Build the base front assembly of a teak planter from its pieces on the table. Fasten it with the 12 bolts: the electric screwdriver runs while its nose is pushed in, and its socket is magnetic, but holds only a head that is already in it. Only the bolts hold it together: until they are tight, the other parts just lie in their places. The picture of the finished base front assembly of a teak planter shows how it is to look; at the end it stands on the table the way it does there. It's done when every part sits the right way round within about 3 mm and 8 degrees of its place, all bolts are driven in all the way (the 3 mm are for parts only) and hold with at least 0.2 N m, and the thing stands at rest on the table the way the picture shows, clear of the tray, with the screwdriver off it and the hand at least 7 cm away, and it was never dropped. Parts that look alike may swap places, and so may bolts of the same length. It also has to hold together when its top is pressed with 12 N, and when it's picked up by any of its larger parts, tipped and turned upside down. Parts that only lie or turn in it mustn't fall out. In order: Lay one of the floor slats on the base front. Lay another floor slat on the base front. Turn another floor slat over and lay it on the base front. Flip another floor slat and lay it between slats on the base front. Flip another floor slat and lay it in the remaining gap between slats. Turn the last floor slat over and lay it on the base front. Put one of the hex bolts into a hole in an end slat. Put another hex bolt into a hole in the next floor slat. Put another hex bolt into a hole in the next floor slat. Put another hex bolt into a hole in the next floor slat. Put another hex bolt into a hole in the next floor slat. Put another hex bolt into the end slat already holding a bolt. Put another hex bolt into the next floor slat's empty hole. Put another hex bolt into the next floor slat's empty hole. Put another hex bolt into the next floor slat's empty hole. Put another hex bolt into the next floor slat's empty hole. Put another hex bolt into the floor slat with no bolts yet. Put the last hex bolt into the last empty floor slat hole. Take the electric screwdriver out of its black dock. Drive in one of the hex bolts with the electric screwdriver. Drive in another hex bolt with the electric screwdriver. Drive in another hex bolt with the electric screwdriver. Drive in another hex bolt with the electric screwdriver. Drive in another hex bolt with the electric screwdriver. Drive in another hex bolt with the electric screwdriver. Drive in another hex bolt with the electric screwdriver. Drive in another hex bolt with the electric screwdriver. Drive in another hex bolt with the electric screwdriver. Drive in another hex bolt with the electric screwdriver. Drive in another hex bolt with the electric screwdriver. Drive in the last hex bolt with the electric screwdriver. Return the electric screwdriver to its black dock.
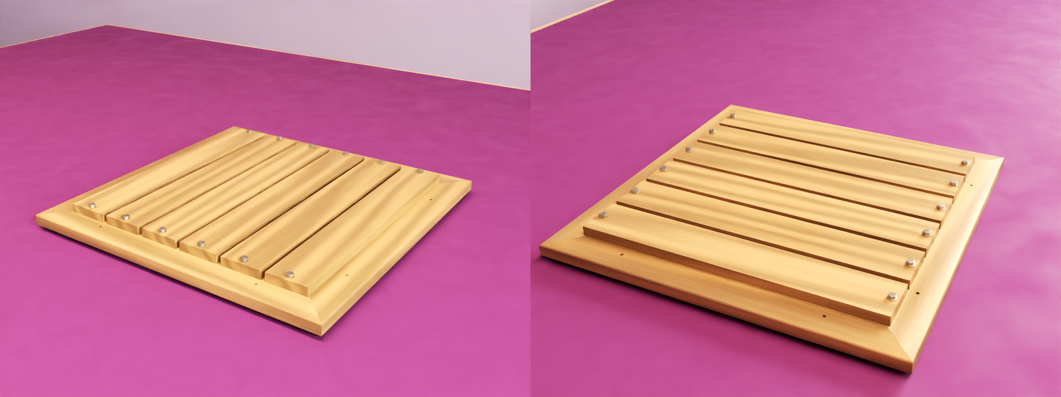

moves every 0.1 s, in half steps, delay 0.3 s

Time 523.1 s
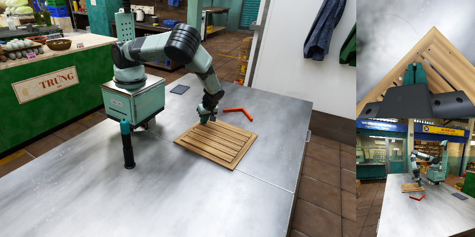C531 R538653492490594534595499531006e506537433

hold
hold
hold
hold
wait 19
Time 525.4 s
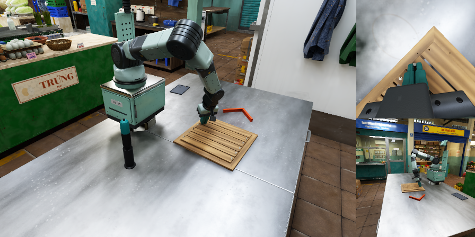C531 R538653492490594534595499531006e507536435

hold
hold
hold
hold
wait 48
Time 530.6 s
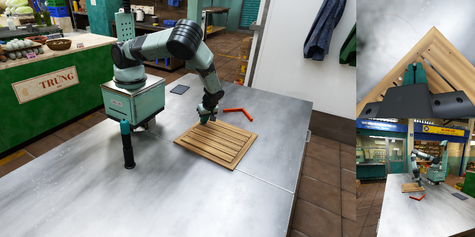C531 R538653492490594534595499531006e507536435

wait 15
R500500500
R500498500500500500514
R500498500500500500504
hold
hold
hold
hold
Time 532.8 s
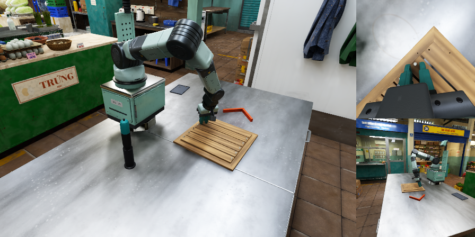C531 R538653492490594534595499531019e507536435

hold
R501494498
R500486497
R500478500497498500500
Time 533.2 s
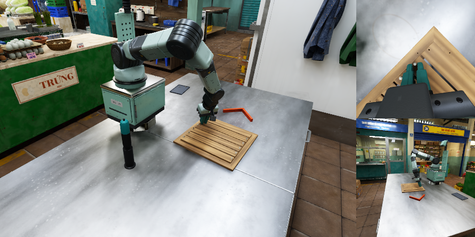C531 R538653492490594534595499531010e507536435

R500470503494496498503
R500464524487492494500
R498462548481490492508
R493470571477488491500
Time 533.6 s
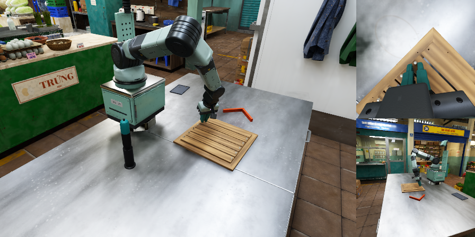C531 R538649492490594532595499532010e506533435

R489476588475486487504
R488484590475484487500
R488486592476484485500
R488488592474486484500e505464666
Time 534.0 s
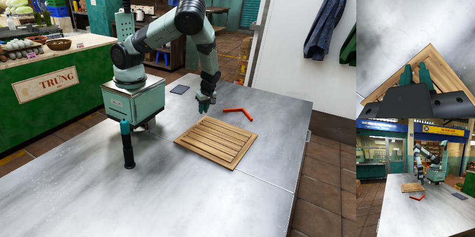C531 R537642504495598518592498540022e511519453

R489490595474486484503
R485494597477486484500
R481496599478486482500
R483498600477486481500
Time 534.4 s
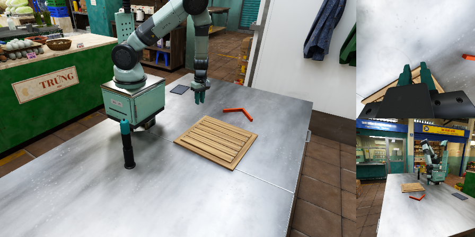C531 R534639524505600498586496551025e516507490

R488500597478486482500
R487502601479486481500
R491502596479486481500
R489502598481486479500
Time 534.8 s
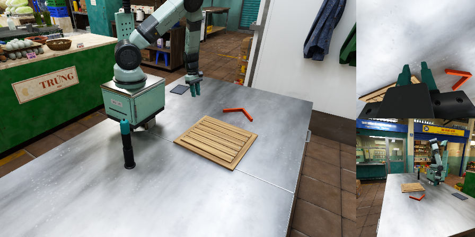C531 R531638546520596483579494561025e513508518

R490502593481486479500
R488504597482486477500
R485506600482488477500
R485508604483486476500
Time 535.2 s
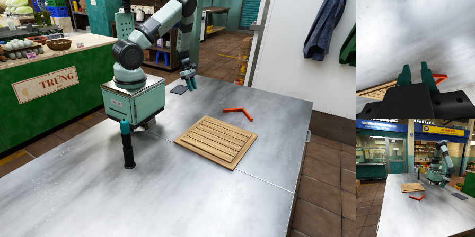C531 R528639567537589472571493570025e508515540

R487508601485486477500
R483510600486486475500
R481512597486486475500
R481516597486486475500
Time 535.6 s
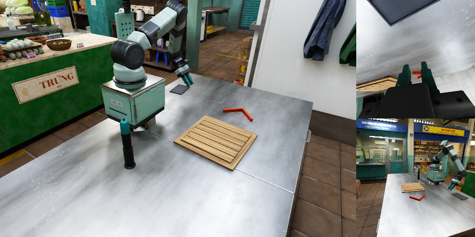C531 R525640590554576465563491578025e498527560

R482518595487486474500
R484522582489488475500
R488526562491490479500
R496530537493492485500
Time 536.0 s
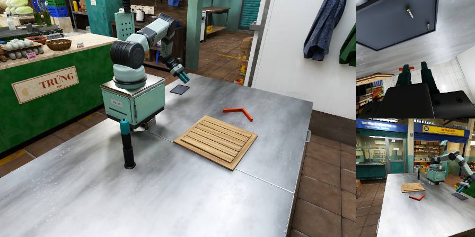C531 R521643611570561463553490584025e484544576

R500530517497494490500e489552505
R502520504
hold
hold
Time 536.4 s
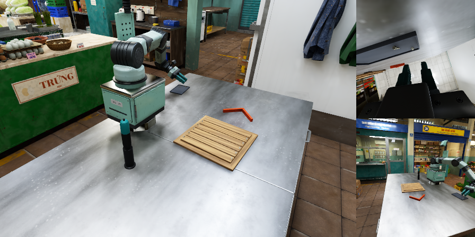C531 R518648622580548464546489588025e472564584

hold
hold
hold
hold
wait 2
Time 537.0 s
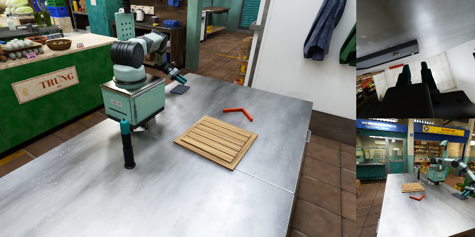C531 R518650623581547465545488588025e472567583

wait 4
R500500500500500500487
R503506500
R506512499
R506518499
R504522501
R503520500
R501514498
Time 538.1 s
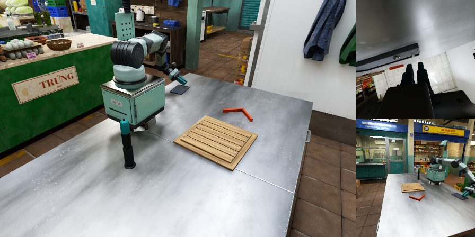C531 R519652622581547465545488588012e472568583

R500508500
hold
hold
R500500500500500500488
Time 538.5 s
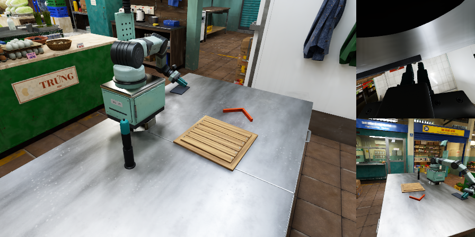C531 R520656622581547465545488588012e472572583

hold
hold
hold
hold
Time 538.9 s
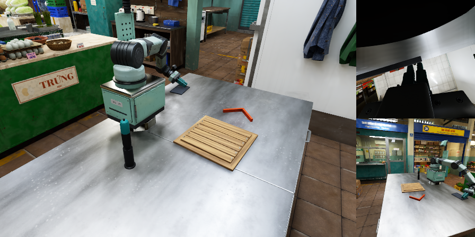C531 R520656622581547465545488588006e472573583

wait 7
R500498500
R498482499500502503500
R500466493503504507500
R511456478505506511500
R522454459507510515500
R534462435509514519500e571412462
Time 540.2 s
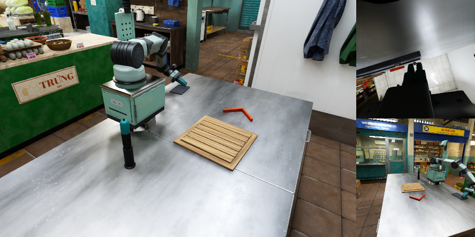C531 R519653622580548465546488588006e472571583

R542472417511514520500
R545478409511514520500
R543480408511516520500
R540486409511516520500
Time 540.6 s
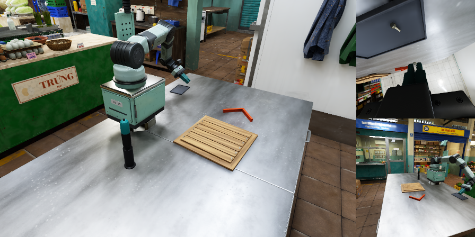C531 R525645611571559462554489583006e483554579

R539490410513514519500
R540494413514514518500
R543496412513514516500e557460420
R541494414513514516500
